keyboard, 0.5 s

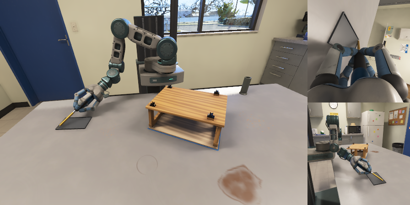R -415 383 625, -64 41 -65, -70 -66 27, 16, tips 0 -17 154, 17 0 155, 0 17 155, -17 0 155. Base. Camera 448, -2 51 86, 100 4 0

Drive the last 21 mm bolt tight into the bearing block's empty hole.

> d8 r5 w6 l1 x15
